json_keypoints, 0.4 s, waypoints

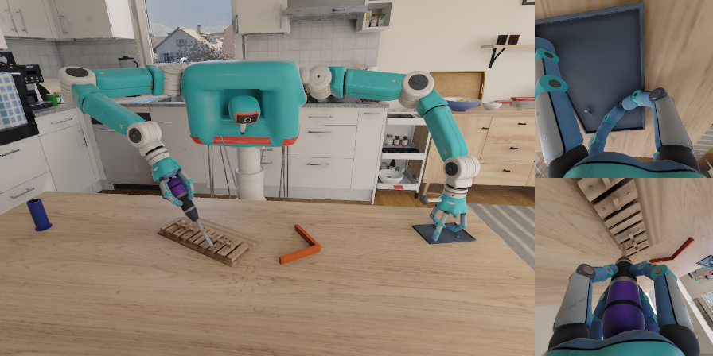R 449 -102 156, 22 51 -83, 5 84 53, 29, tips 0 -21 123, 20 0 122, 0 22 122, -22 0 122. L 286 693 2, 0 1 -100, -64 -77 -1, 2, tips 0 7 111, 96 0 108, 0 -8 111, -95 0 110. Base. Camera 1140 234 535, -91 -12 -40, -13 99 -2
{"right": {"points": [423.1, -163.0, 255.2, 448.1, -122.4, 142.4, 450.8, -80.8, 168.7], "thumb": [0.0, -20.5, 122.7], "index": [20.4, 0.0, 121.8], "middle": [0.0, 22.2, 122.2], "ring": [-22.0, 0.0, 122.1]}, "left": {"points": [285.8, 692.2, 121.7, 279.2, 684.6, 1.6, 293.1, 701.2, 1.8], "thumb": [0.0, 7.1, 110.7], "index": [96.4, 0.0, 108.2], "middle": [0.0, -8.0, 110.8], "ring": [-94.8, 0.0, 109.9]}, "base": [0.0, 0.0, 0.000]}

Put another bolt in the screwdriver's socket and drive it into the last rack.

{"right": {"points": [420.6, -169.1, 267.9, 446.2, -122.1, 159.1, 448.0, -93.3, 177.3], "thumb": [1.0, -3.4, 113.6], "index": [-10.1, 9.0, 102.8], "middle": [5.0, -10.9, 101.6], "ring": [7.0, 9.0, 104.2]}, "left": {"points": [285.0, 691.7, 118.1, 278.8, 684.3, -1.9, 291.8, 700.0, -1.8], "thumb": [0.0, 4.4, 109.1], "index": [93.9, 0.0, 110.2], "middle": [0.0, -3.4, 108.2], "ring": [-96.0, 0.0, 108.8]}, "base": [0.1, 0.0, -0.001]}
